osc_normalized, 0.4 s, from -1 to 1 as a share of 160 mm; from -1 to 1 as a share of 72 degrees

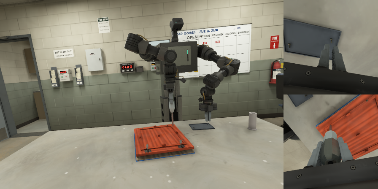R 450 -238 225, 1 0 -100, 89 -46 0, 34. L 443 39 49, 0 0 -100, 25 97 0, 8. Base. Camera 1255 -586 428, -97 18 -16, 20 98 -9

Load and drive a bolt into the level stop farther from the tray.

[0.004, -0.002, -0.017, 0.000, 0.000, 0.000, 0.56, 0.000, 0.000, 0.000, 0.000, 0.000, 0.000, 0.83, 0.000, 0.000, 0.000]
